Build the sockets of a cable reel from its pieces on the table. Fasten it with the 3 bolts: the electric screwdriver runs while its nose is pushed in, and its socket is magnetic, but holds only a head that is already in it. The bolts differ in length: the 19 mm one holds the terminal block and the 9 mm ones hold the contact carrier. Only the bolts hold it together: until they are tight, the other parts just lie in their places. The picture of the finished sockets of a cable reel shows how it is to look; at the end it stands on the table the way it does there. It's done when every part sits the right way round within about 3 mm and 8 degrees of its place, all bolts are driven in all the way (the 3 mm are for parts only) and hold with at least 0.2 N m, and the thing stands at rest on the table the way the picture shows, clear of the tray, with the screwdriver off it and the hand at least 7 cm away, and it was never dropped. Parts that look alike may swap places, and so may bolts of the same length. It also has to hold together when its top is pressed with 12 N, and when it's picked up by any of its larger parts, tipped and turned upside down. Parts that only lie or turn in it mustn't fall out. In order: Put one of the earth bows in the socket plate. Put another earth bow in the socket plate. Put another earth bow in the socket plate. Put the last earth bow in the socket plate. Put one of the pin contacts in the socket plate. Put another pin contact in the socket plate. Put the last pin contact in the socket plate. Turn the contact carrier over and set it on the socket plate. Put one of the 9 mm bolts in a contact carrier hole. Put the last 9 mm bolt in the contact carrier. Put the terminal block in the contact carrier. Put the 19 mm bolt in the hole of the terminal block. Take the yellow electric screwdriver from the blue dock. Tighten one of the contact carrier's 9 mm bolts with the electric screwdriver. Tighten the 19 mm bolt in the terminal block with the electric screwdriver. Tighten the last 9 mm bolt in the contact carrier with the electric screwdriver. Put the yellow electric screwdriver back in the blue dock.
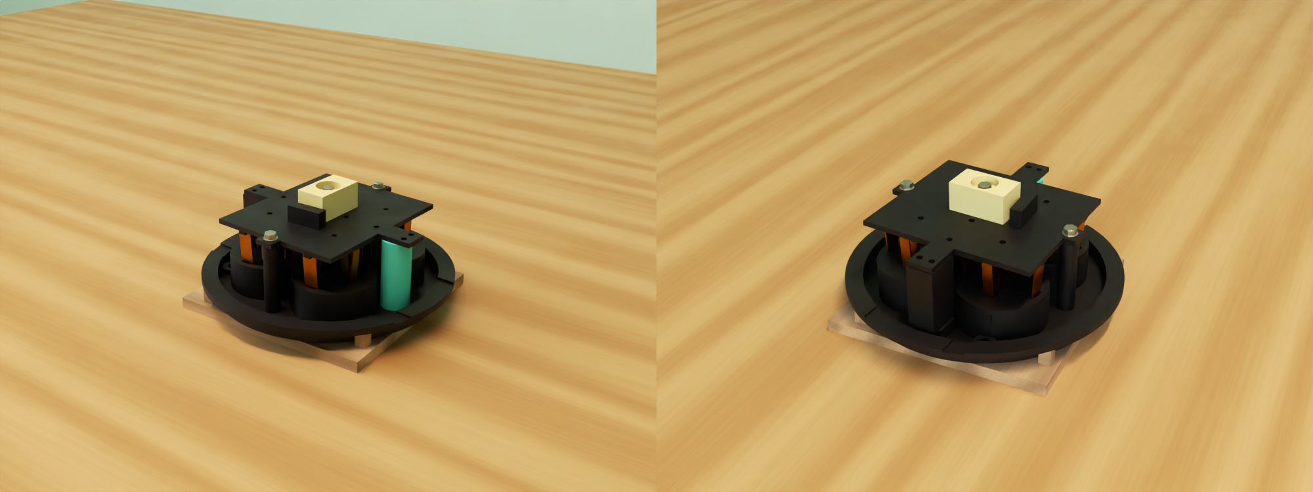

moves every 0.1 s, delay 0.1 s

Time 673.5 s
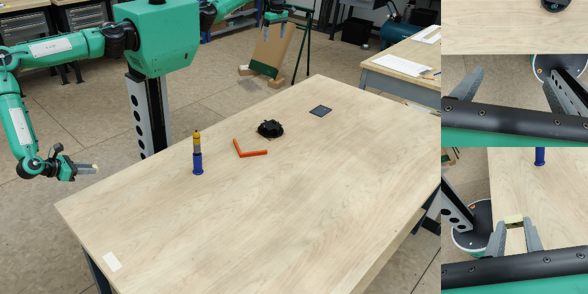C536 R380708501570547554562500421027e313615529 L565641673500600500416500445092e539603761

B500522500
B500529499
B500535499
B500541499
B500546500
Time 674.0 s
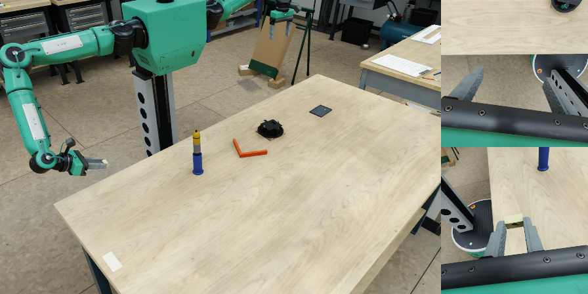C536 R388708510570547554561500421027e322615538 L574641681500600500416500446092e548603769

B501552500
B501557499
B500560499
B500564499
B500568499
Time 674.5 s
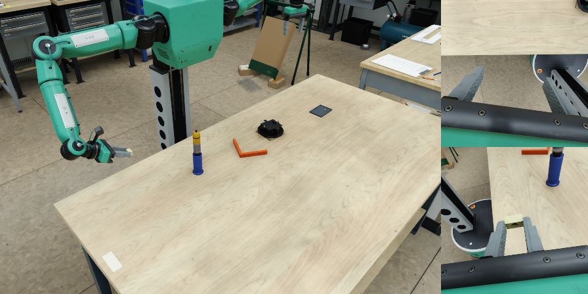C536 R409708529570547554561500421027e342615558 L595641700500600500416500446092e568603788

B501570499
B501571499
B501575499
B500575499
B500574499
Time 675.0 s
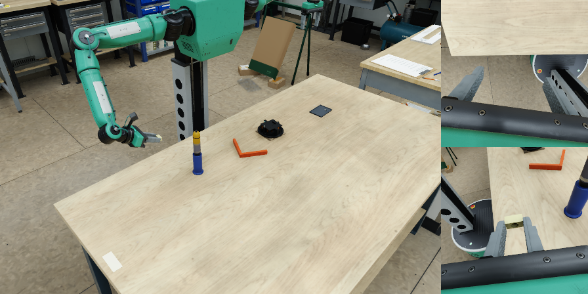C536 R435708555570547554561500421027e369615584 L622641725500600500416500446092e596603814

B500575499
B500574499
B501572499
B501570499
B500567499
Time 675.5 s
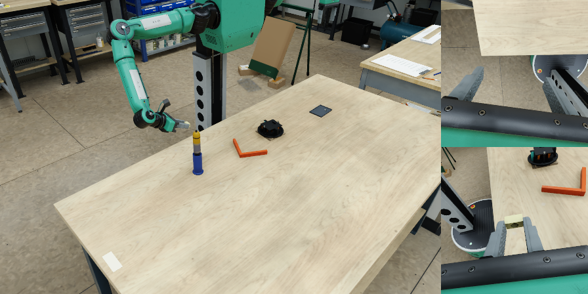C536 R463708582570547554561500420027e397615611 L650641752500600500416500446092e625603840

B500563499
B500558499
B500554499
B500550499
B501544499
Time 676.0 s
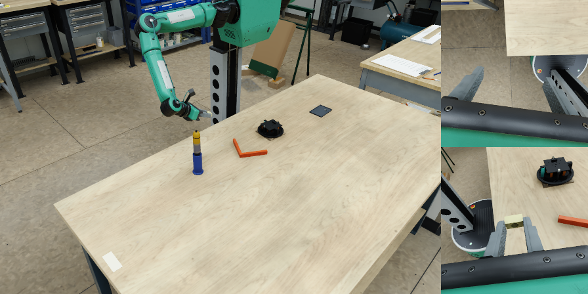C536 R486708605570547553560500420027e420615634 L674641774500600500415500447092e649603862

B501538500
B500533500
B500526500
B500520499
B500513500
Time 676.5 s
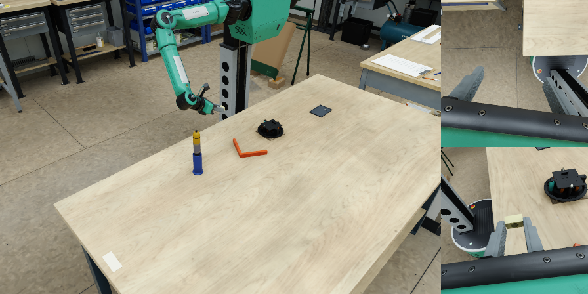C536 R501708618570547553560500420027e434615647 L689641787500600500415499447092e664603875

hold
hold
hold
hold
hold
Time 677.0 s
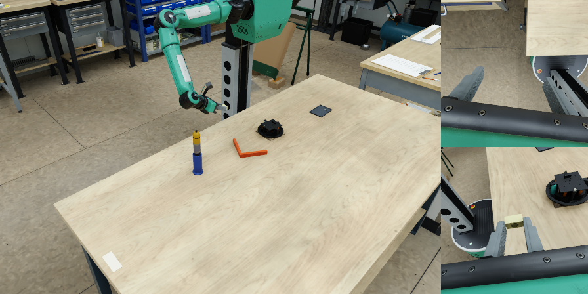C536 R503708620571547553560500420027e436615650 L691641789500600500415500447092e666603877

hold
hold
hold
hold
hold
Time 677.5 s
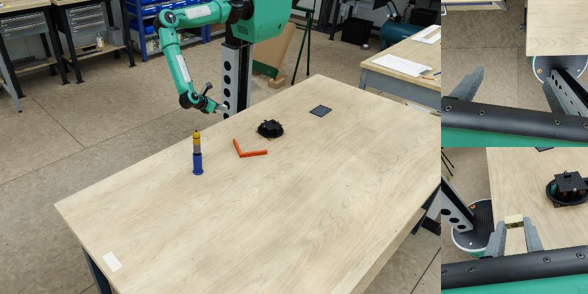C536 R503708620571547553560500420027e436615650 L691641789500600500415500447092e666603877

hold
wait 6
R502500500499501501500
R505500498498503502500
R509501495496506505500
R514502492495510509500
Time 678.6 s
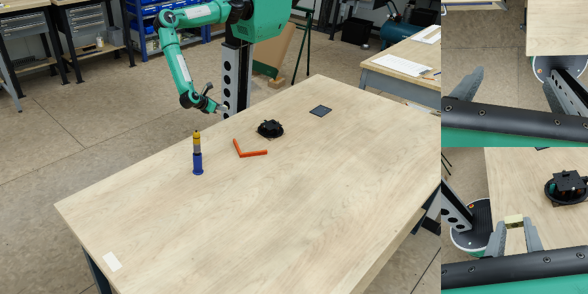C536 R504708620571548551559500419027e436615650 L691641789500600500415500447092e666603877

R519502488493514513500
R523503485492518516500
R525503483492520518500
R525502483492521519500
R523501484494520519500
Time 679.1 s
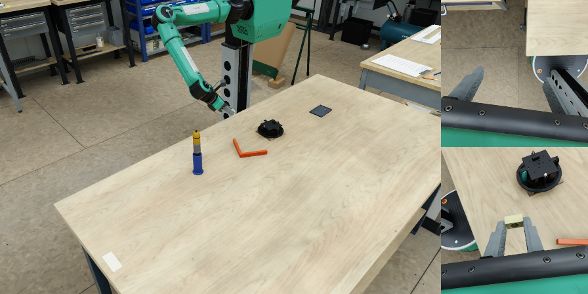C536 R514710613566570526535501406027e433611654 L691641789500600500415500447092e666603877

R521500485496520519500
R519501485498519519500
R518501485499519519500
R518502485500520519500
R517502485501521520500
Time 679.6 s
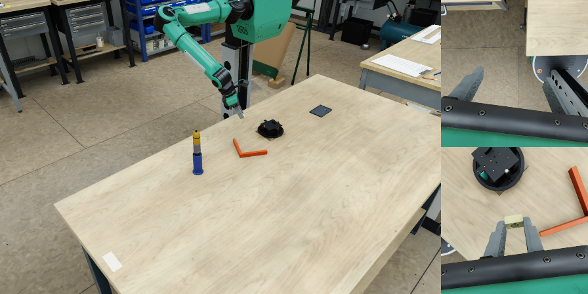C536 R526711604542591501500501400027e437612649 L691641789500600500415500447092e666603877

R516501486502522520500
R515500486504522520500
R515501487506522520500
R516501489508521519500
R516501491510521519500
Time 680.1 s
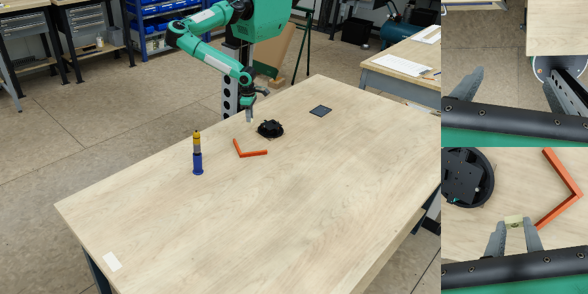C536 R535712596507600497462500408027e452625635 L691641789500600500415500447092e666603877

R516502494511521518500
R516502495512521517500
R515502495513521515500
R515502495513520514500e546514484
R513502497513517511500
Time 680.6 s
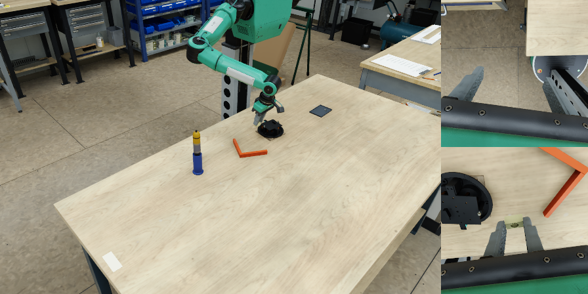C536 R544713592479596521429500429027e475638624 L691641789500600500415500447092e666603877

R511500497511513508500
R507500498507509505500
R503500500504505503500
R501500501
hold
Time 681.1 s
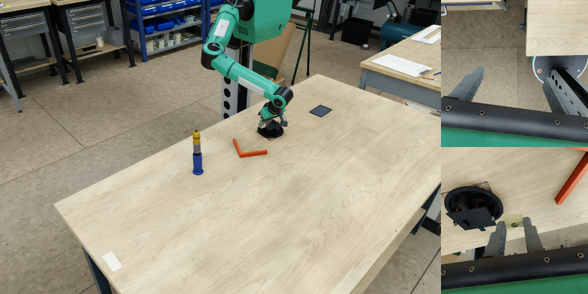C536 R549714590473587542416500446027e490642620 L691641789500600500415500447092e666604877

hold
R499499500
hold
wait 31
R501499503
R503500507
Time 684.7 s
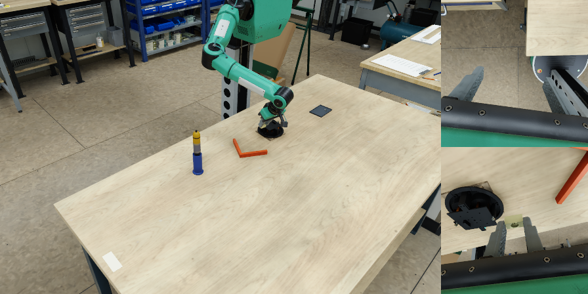C536 R549714590473587542416500446027e490642620 L691641789500600500415500447092e666604877

R507501514
R511502521
R515502526499500499500
R517502528
R517501527
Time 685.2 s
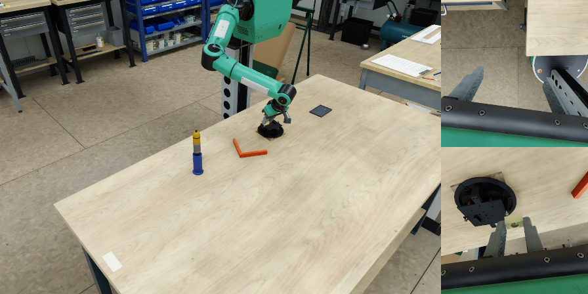C536 R555715600474587541416500446027e490643620 L691641789500600500415500447092e666604877

R516501526
R513503521500500499500
R509504515
R506505510
R504506508
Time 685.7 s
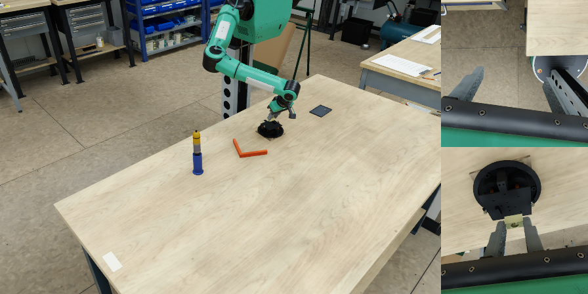C536 R562717611475588541416501446027e491645620 L691641789500600500415500447092e666604877

R502508506
R501508504
R500508502
R498508501
R498507500
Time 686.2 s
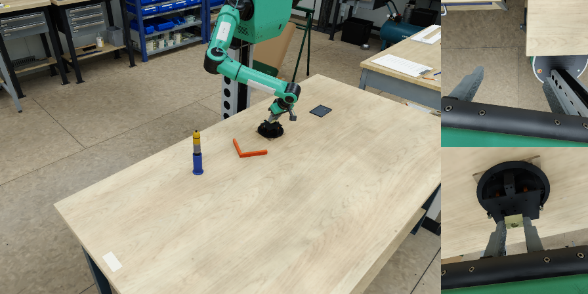C536 R563721613475588541416501446027e493647621 L691641789500600500415500447092e666604877

R499505500
R500502500499500500500
hold
hold
hold
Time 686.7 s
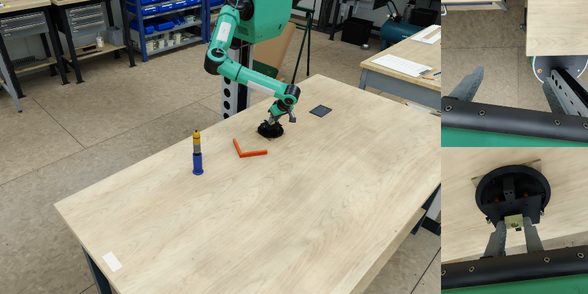C536 R563723613474588540416500446027e493648621 L691641789500600500415500447092e666604877

hold
hold
hold
hold
hold
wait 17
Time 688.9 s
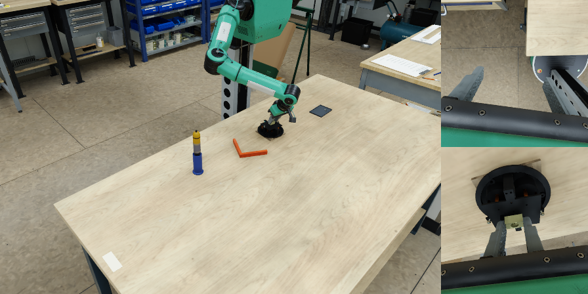C536 R563723613475588540416500446027e493648621 L691641789500600500415500447092e666604877

hold
hold
hold
hold
hold
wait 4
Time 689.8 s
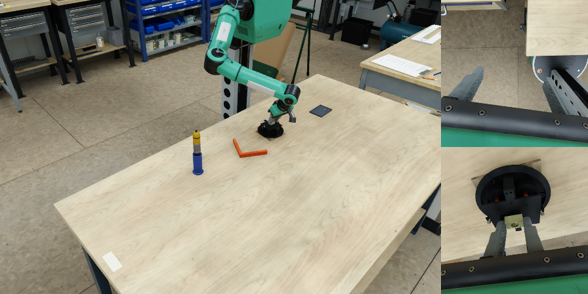C536 R563723613475588540416500446027e493648621 L691641789500600500415500447092e666604877

hold
hold
hold
hold
hold
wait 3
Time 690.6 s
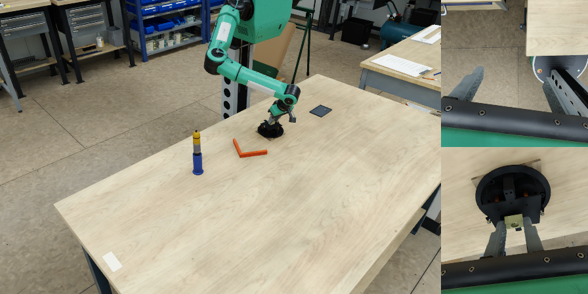C536 R563723613475588540416500446027e493648621 L691641789500600500415500447092e666604877

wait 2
R499500500
R498500500
R498501500
R499501500
R499501500
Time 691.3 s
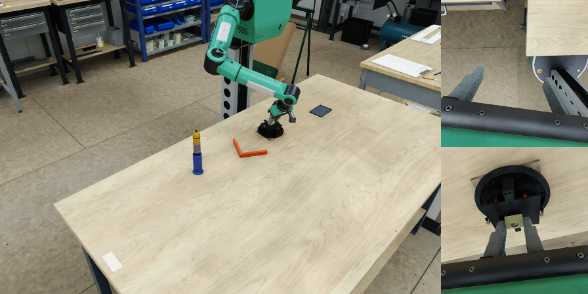C536 R563724613475588540416500446027e493648621 L691641789500600500415500447092e666604877

R499501500
hold
hold
hold
hold
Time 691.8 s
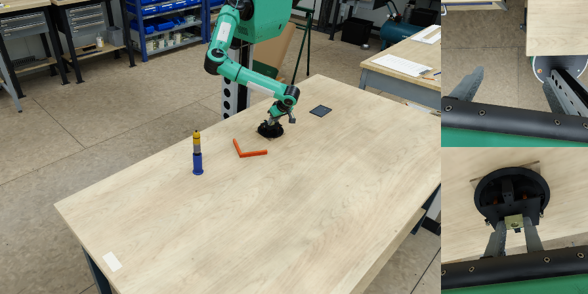C536 R563724612475588540416500446027e493649621 L691641789500600500415500447092e666604877

hold
hold
hold
hold
hold
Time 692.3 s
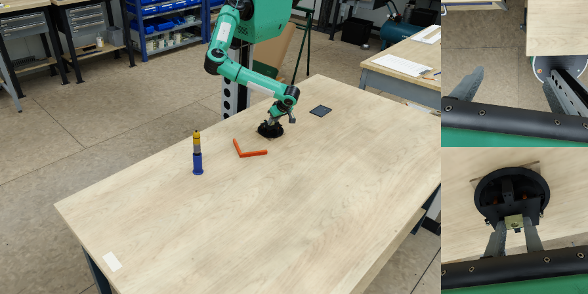C536 R563724612474588540416500446027e493649621 L691641789500600500415500447092e666604877

hold
hold
hold
hold
hold
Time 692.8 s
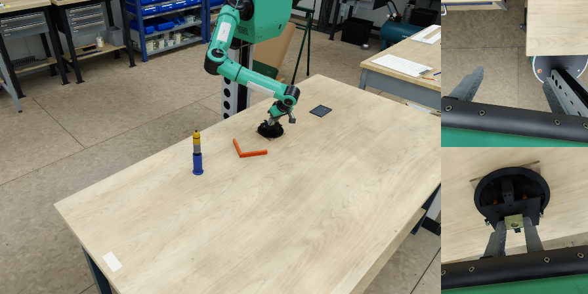C536 R563724612474588540416500446027e493649621 L691641789500600500415500447092e666604877

R499500501
hold
hold
hold
R499500501
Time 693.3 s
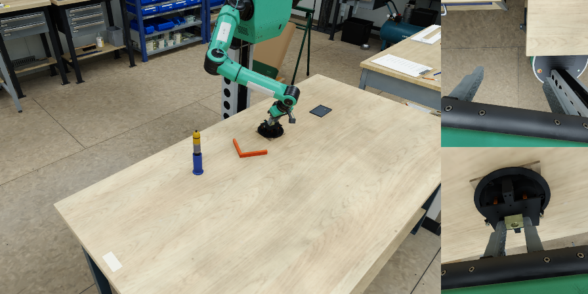C536 R563725612475588540416500446027e493649621 L691641789500600500415500447092e666604877

hold
hold
R499501500
hold
hold
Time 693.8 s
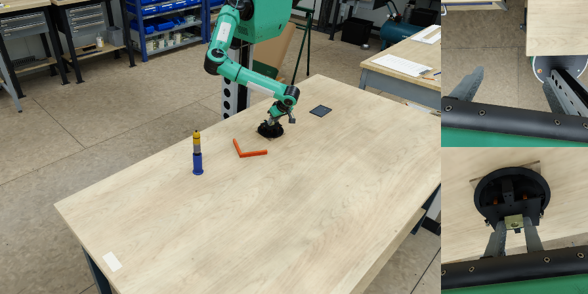C536 R563725613474588540416500446027e493649621 L691641789500600500415500447092e666604877

hold
hold
Re501507502
hold
R499501501
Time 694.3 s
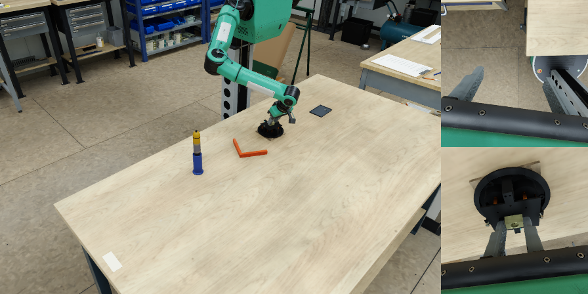C536 R563725612474588540416500446027e493650621 L691641789500600500415500447092e666604877

R499501501500500500514
R499501501500500500508
hold
hold
R499499501
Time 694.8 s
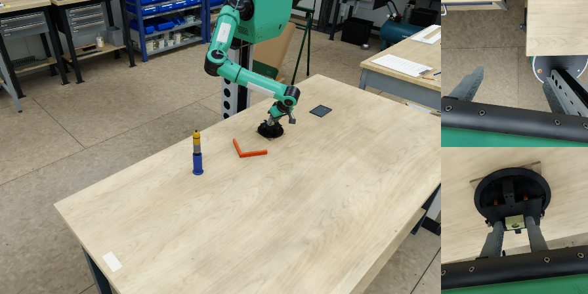C536 R563725613474588540416500446035e493650622 L691641789500600500415500447092e666604877

R499497500
R499495500
R499491500
R501487499498500498505
R503484494493500495500
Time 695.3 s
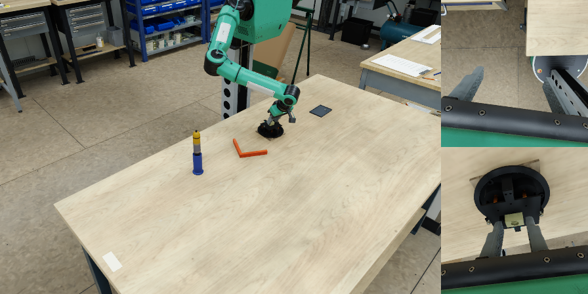C536 R563723613474588540416500446035e492650622 L691641789500600500415500447092e666604877

R505481490488500493500
R508479486484500490500
R509480486483500489500
R507485489487500491500
R504490494492500495500
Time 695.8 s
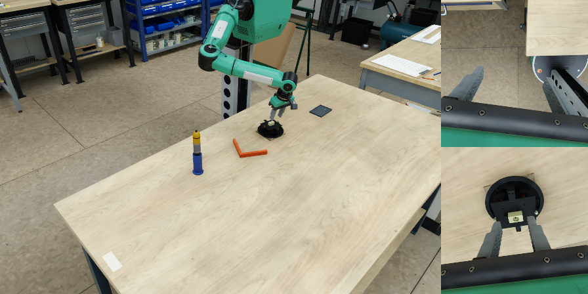C536 R566714607487597520416500446040e485644622 L691641789500600500415500447092e666604877

R501496498496500498500
hold
hold
R499499501
hold
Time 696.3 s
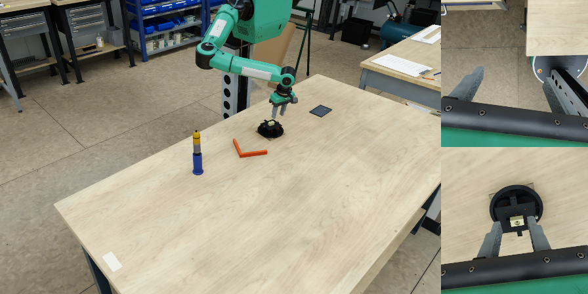C536 R568711605492599512416500446040e483642622 L691641789500600500415500447092e666604877

hold
hold
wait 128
R501499501500499499500
R503499502499497499500
R508499505497493498503
